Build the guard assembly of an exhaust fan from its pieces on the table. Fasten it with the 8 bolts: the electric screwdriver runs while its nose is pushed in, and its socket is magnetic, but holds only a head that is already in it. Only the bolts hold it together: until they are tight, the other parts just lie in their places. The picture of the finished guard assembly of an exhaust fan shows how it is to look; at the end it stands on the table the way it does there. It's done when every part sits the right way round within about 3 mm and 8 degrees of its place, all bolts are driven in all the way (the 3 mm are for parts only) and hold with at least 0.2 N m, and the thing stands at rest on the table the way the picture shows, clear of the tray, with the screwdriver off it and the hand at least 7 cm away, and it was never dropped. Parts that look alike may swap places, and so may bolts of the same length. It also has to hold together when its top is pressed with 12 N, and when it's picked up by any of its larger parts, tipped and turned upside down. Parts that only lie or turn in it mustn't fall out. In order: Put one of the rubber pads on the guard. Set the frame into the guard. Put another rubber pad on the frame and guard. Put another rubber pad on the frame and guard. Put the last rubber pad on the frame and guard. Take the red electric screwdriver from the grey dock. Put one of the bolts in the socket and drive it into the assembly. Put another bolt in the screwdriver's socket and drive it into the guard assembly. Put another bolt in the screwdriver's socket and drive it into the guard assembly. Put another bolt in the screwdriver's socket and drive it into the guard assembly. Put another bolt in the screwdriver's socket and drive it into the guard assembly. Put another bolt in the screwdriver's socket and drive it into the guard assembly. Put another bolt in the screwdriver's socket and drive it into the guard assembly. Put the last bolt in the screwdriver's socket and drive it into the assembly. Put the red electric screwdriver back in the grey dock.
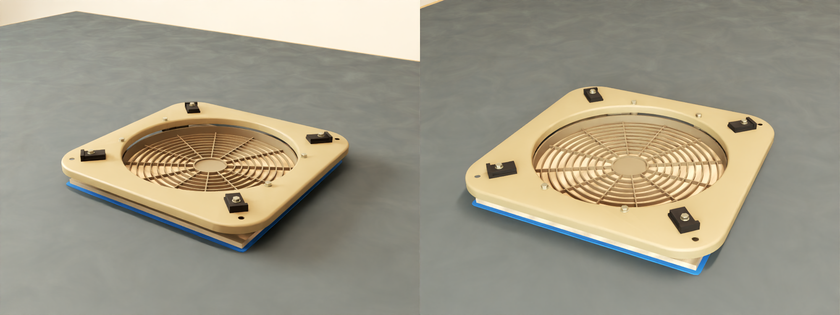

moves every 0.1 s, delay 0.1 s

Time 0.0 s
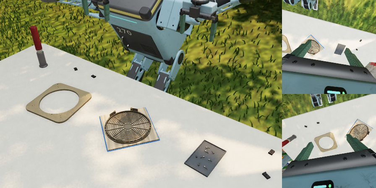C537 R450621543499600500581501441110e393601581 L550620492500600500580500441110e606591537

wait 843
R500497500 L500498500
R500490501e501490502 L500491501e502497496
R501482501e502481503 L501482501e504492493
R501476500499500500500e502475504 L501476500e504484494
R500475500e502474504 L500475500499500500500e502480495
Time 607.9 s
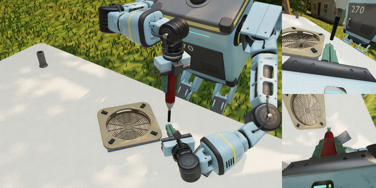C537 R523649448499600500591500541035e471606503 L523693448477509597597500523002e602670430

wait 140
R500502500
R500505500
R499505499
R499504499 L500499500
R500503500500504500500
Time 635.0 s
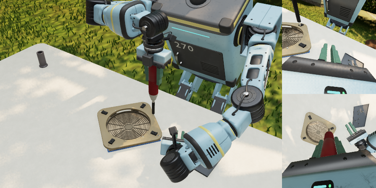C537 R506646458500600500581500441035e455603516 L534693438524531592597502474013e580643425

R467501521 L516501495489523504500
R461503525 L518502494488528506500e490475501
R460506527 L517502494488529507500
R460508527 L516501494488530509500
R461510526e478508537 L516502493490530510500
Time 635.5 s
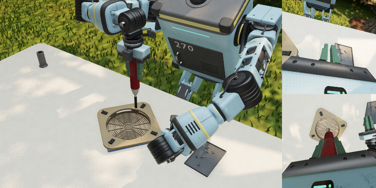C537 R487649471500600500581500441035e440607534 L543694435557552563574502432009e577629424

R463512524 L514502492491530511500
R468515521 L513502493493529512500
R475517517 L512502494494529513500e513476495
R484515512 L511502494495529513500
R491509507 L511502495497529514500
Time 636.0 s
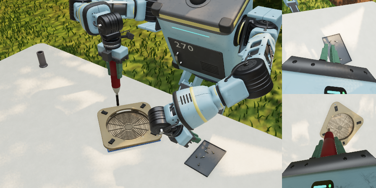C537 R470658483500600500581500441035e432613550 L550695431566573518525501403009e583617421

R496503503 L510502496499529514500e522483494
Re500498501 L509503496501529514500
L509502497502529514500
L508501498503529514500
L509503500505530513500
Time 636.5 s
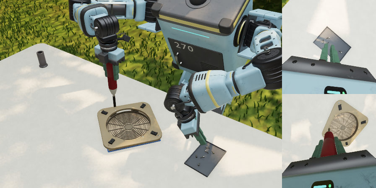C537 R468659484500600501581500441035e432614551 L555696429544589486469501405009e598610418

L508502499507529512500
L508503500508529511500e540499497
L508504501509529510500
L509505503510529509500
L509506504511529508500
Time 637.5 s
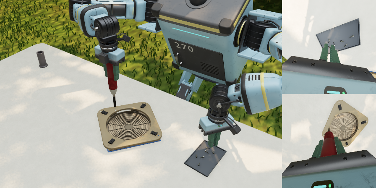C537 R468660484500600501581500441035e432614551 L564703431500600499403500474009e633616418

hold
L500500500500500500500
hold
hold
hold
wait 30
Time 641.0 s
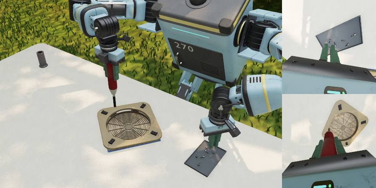C537 R468660484500600501581500441035e432614551 L564703431500600500403500477009e633617418

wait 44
R500500500 L500501500
R500503500 L500504500
R500504501 L501508499
R500503501 L501511499
R500502500 L501512500
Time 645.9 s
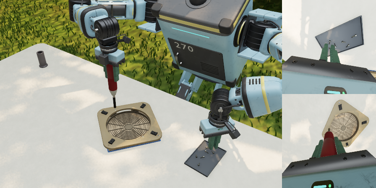C537 R468661484500600501581500441035e432615551 L564706431500600500403500477009e633618418

R500502500 L500510500500499500500
R501502501 L500508500
R500505501 L500505500
R500506500 L500502500
L500501500
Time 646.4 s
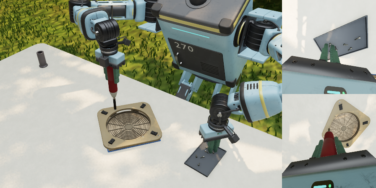C537 R468664484500600501581500441035e432616552 L564710431500600500403500476009e632620417

R500499500
hold
L500500500500500500491
hold
hold
hold
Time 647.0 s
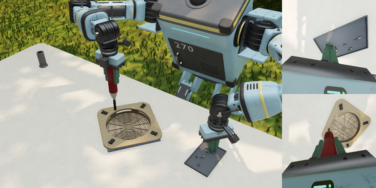C537 R468664484500600501581500441035e432616552 L564710431500600500403500476002e632620417

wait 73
R500499500
R500500500
R500501499
R500501499
R501501500
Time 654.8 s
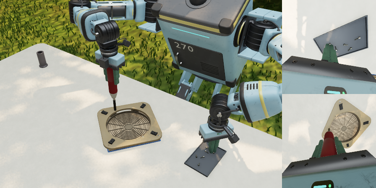C537 R468665484500600501581500441035e432617551 L564710431500600500403500476002e632620417

hold
hold
R500500500
hold
hold
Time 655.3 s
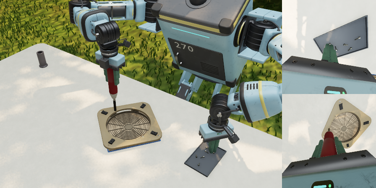C537 R468665484500600501581500441035e432617551 L564710431500600500403500476002e632620417

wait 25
L500499500500501500500
R500503500 L500495501499503500500
R500505500 L498490501497505499500
L495485500493511499500
R500503500 L492484500489518499500
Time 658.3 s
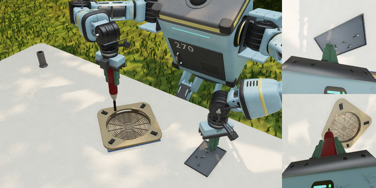C537 R468666484500600501581501441035e432617551 L563706431500600494401499485002e630618417

R500503500 L490487499486522500500
L487491499485525500500
R500504500 L486493499485526502500e489500498
Re500499501 L485494499484526504500e497506499
L485495500485526506500
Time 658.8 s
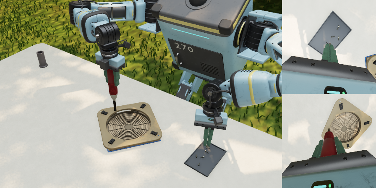C537 R468666484500600501581500441035e432617551 L556701431489594469405499532002e625617416

L484495501486526507500
L485498503487526508500e513516501
R500503500 L484495502487526510500
L483495503488526511500e525518505
L482495504489526512500
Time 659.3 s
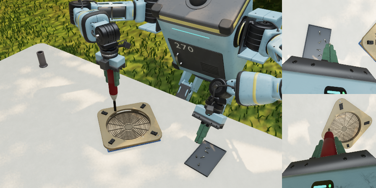C537 R468666484500600501581501441035e432617551 L547698432455580460433499574002e632623417

L483497505491526513500
R500504501 L483498506492526514500e532518511
R500503501 L483496506493526516500
L484496507495526516500
L484495508497526516500
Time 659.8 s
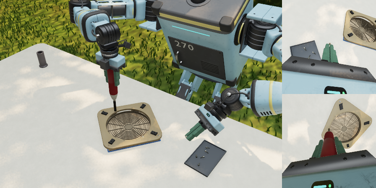C537 R468667484500600500581501441035e432616552 L538696436421558481476500597002e647630422

L484495509498526516500
L487497508500523514500
L489498507501521512500
L489499507502520512500
R499504500 L488498509504522513500e497541509
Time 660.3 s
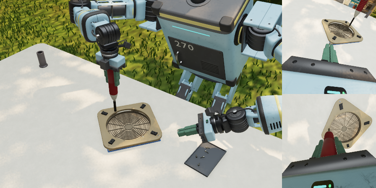C537 R468667484500600500581500441035e432616552 L530694441408536518520500598002e652644427

L487497511505524514500
L485495512505523515500
R500503500 L486496512505521513500
R500504500 L489498511505516509500
L492499507503510505500
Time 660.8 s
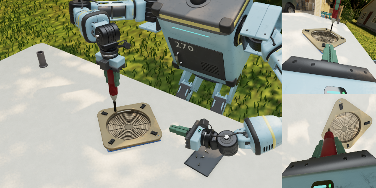C537 R468667484500600501581500441035e432617551 L524692447418511556556500583002e640660428

L496500503
hold
hold
L500500500
hold
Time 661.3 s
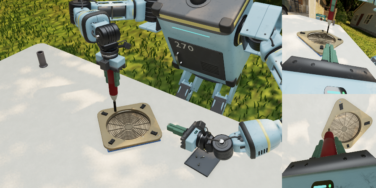C537 R468667484500600501581501442035e432617551 L523692448420509559559501581002e638661428

hold
hold
hold
hold
hold
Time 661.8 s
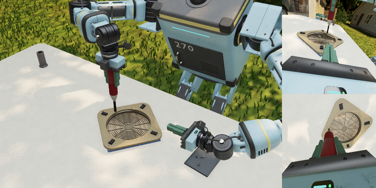C537 R468667484500600501581501441035e432617551 L523692448420510559559501581002e638661428

hold
R500501500
R500499501
R500497501
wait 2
R500499500
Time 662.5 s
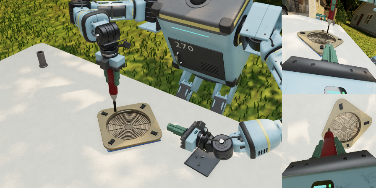C537 R468666484500600500581500441035e431617552 L523692447420510559559501581002e638661428

hold
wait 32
R500497500
R500493500
R504484499
R509476496
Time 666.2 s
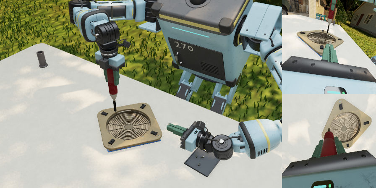C537 R469664484500600501581500441035e432616551 L523692447420510559559501581002e638661428

R516473489
R524473482e512482474
R532476478
R537480477
R539485476
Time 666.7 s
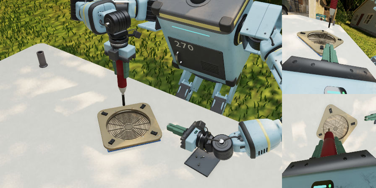C537 R483651475500600501581501441035e439608536 L523693447420509559559501581002e638660428

R540487474e525487464
R540489474
R541491474
R542494473
R541497473
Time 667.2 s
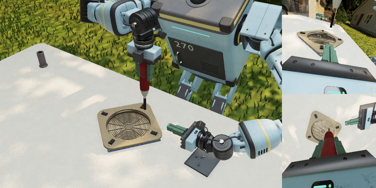C537 R505646460500600501581501441035e455603516 L523692447420510559559501581002e638660428

R539500474e534496472
R535503477
R527504482
R519505488
R510503493
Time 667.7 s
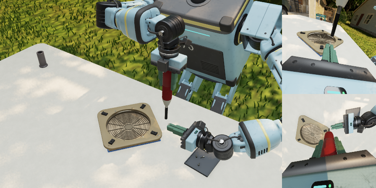C537 R522648448500600501581501441035e470603504 L523693447420509559559501581002e638660428

hold
hold
hold
hold
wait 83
R501501500
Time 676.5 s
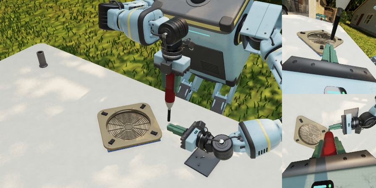C537 R523648448500600501581500441035e471603503 L523692447420510559559501581002e638660428

R501505499
R501507498
R501506498 L500499500
R500504499500498500500
R500502500500493500500
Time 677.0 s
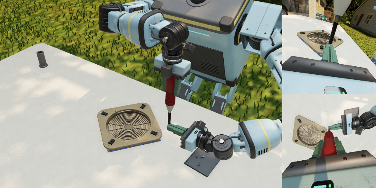C537 R523652447500600501582500442035e471605503 L523692447420510559559501581002e638660428

R500501501500486500500e500500500
R500501501500476500500
R500500501500467500500 L500498501501500501500
R500500500500462500500
R500501500500460500500e500503500
